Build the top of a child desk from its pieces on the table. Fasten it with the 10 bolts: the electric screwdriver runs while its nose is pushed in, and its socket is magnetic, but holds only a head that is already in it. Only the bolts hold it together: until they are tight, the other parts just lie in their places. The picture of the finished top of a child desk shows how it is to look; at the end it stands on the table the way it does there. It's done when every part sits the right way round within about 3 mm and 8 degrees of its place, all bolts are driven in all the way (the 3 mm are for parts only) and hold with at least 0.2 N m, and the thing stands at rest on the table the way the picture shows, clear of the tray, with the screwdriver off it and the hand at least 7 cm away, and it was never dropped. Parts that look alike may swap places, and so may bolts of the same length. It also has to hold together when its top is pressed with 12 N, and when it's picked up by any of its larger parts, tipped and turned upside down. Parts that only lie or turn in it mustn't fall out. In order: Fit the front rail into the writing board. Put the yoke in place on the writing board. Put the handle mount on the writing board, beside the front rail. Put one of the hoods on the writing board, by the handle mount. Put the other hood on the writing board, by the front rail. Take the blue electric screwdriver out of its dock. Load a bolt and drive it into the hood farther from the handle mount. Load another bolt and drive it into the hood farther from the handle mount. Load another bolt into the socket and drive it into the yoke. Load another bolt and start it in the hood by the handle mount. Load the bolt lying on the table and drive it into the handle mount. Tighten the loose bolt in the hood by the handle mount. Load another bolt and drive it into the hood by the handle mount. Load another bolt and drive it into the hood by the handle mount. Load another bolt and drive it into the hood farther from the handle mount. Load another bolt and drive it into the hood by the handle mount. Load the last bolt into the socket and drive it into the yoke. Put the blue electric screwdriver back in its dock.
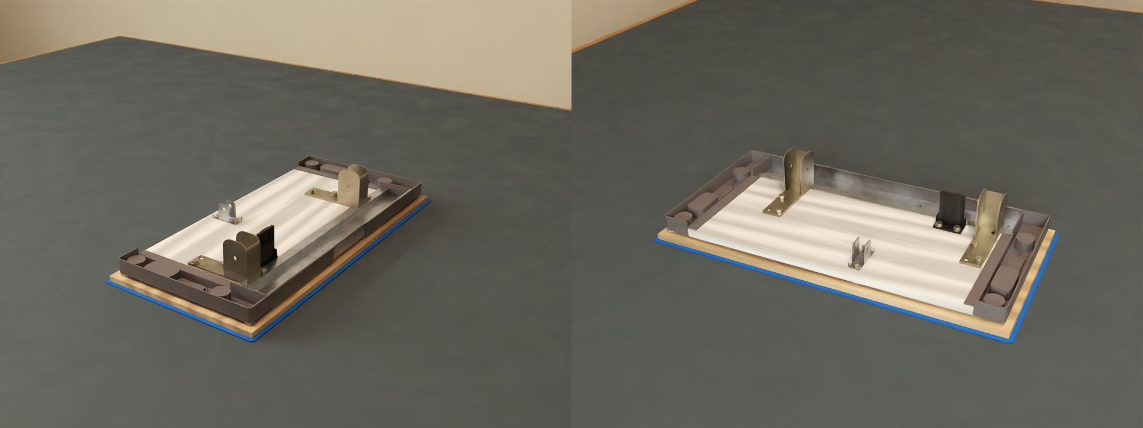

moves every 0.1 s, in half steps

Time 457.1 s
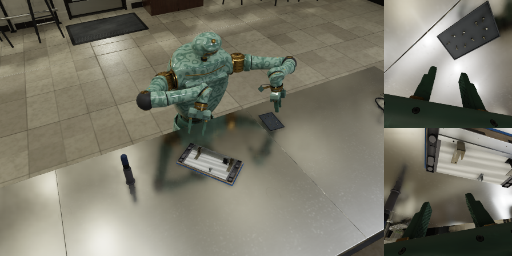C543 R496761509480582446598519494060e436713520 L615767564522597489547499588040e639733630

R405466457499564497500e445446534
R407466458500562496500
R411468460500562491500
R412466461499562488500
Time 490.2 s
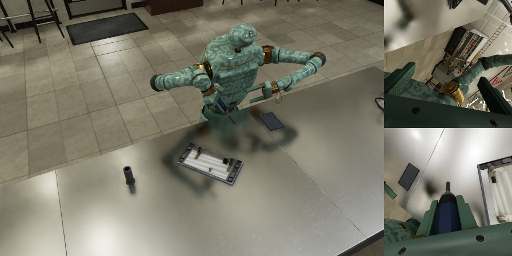C543 R533734525555584499461524411029e448718564 L572753578407536495467410473110e679724626

L521558575448566459500e497512492
L535562559451562458500e497510492
L548562544455558458500e497510492
L558560528461552456500e497510492
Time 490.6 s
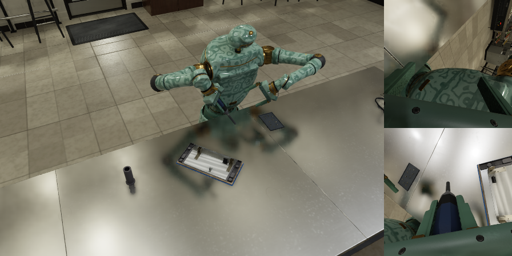C543 R533734525555584499461524411029e448718564 L581767589425565516440424524110e679727625

L563556515463548455500e495508491
L566550505467542457500e495508491
L567540497472536459500e496506494
L566530490474532460500e496506494
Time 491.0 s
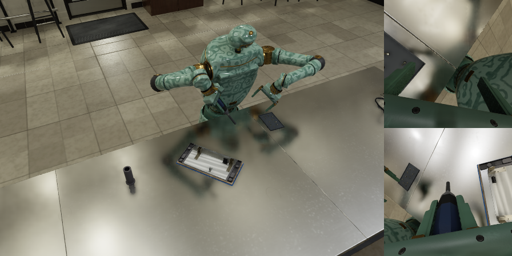C543 R533734525555584499461524411029e448718564 L596777589454587516433454558110e679729624

L564524485478526462500e496506494
L560516483481522465500e496506494
L557510482484518467500e498504495
L550506485487514470500e498504495
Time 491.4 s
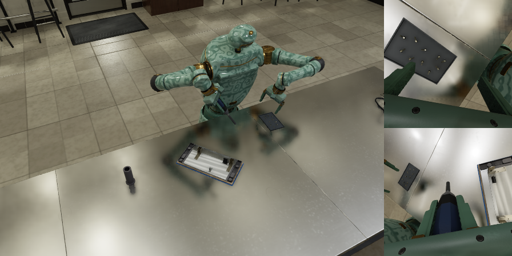C543 R533734525555584499461524411029e448718564 L608781585480598509434480573110e678730623

L543502487489510475500e497504497
L537498486490508478500e499504497
L532496488491506481500e497504497
L526498492494504484500
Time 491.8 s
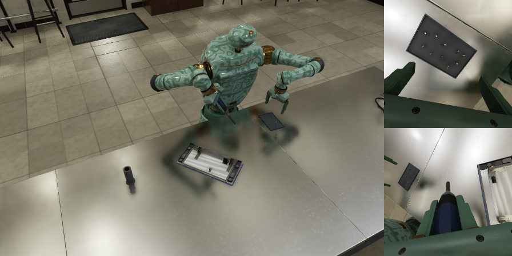C543 R533734525555584499461524411029e448718564 L616781582495600503436494577110e678732623

L520498496496502489500e499500497
L512496497497502492500
L508496497498502495500e499504497
hold
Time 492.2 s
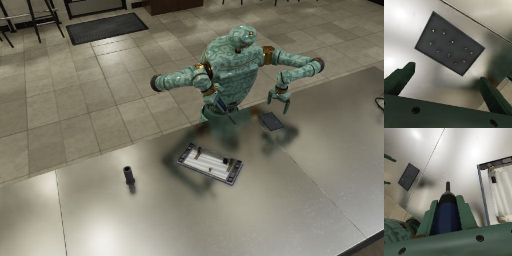C543 R533734525555584499461524411029e448718564 L619780581500600501437499578110e678732622

hold
hold
hold
hold
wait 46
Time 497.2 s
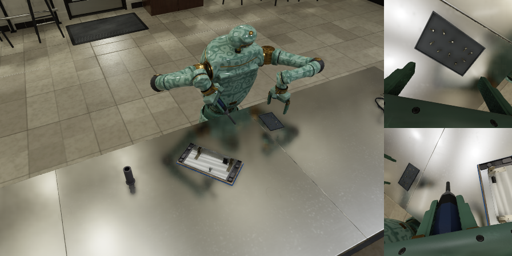C543 R533734525555584499461524411029e448718564 L619780581500600501437499578110e678732622

L499502502
L499506502
L499514502498500499497
L499524502
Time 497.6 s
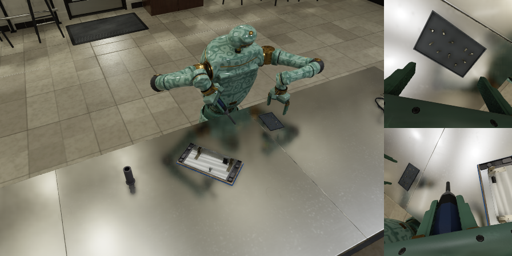C543 R533734525555584499461524411029e448718564 L619783582500600501437500578107e678733622

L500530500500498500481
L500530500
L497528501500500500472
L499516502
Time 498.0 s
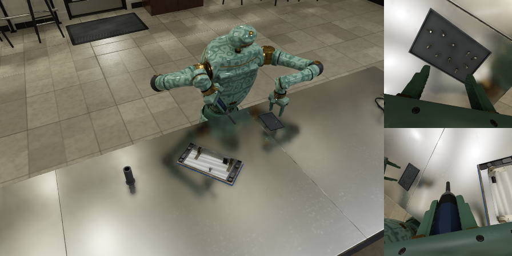C543 R533734525555584499461524411029e448718564 L619789581500600501437499578062e678737622

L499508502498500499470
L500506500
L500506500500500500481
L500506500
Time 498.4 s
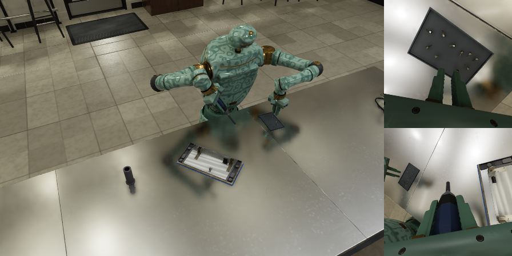C543 R533734525555584499461524411029e448718564 L619791581501600501437500577014e678738622

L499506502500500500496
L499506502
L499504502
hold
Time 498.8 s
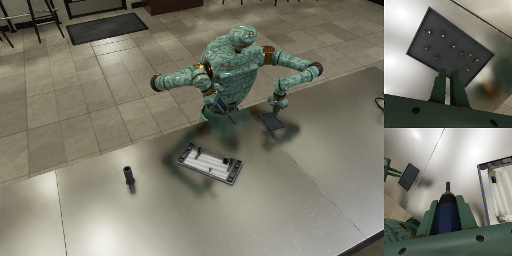C543 R533734525555584499461524411029e448718564 L618792581501600501437500577009e678739622

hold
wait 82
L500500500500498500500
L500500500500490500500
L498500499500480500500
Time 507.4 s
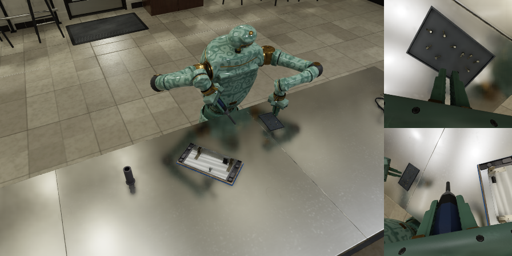C543 R533734525555584499461524411029e448718564 L619793581501600501434500575009e678739622

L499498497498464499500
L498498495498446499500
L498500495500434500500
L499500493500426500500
